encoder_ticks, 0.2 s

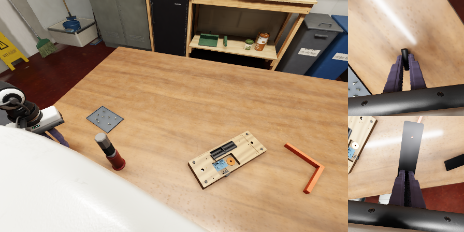R joints 91 59 -70 114 -81 108 64, 400 -268 264, 0 0 -100, -13 -99 0, 7. L joints 83 118 -111 116 -100 65 -114, 192 546 34, 0 0 -100, -92 39 0, 13. Torso joints 352. Base. Head 28 50. Camera 138 36 556, 57 30 -77, 47 -88 0
3081,2714,1246,3343,1127,3278,2779,7,2998,3392,785,3370,915,2784,756,13,352,0,0,2048,2368,2618

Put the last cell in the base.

3090,2710,1248,3337,1134,3286,2780,0,2976,3402,892,3400,958,2860,780,0,346,0,0,2048,2367,2618
